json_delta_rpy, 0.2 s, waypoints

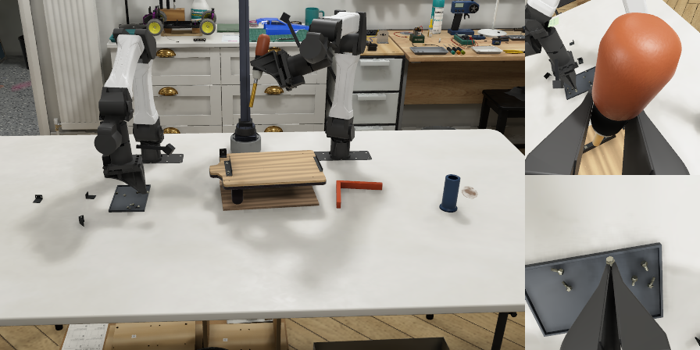R 349 -287 41, 8 8 -99, 100 5 8, 2. L 227 26 356, -20 -90 -39, -83 36 -42, 29. Camera 1876 -40 835, -90 5 -44, 5 100 0

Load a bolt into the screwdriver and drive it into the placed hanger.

{"right": {"position": {"x": 7.5, "y": 36.4, "z": 13.9}, "rotation": {"roll": 5.7, "pitch": -2.2, "yaw": 3.9}, "grip": 0.00}, "left": {"position": {"x": 0.0, "y": -0.2, "z": -0.3}, "grip": 0.26}}
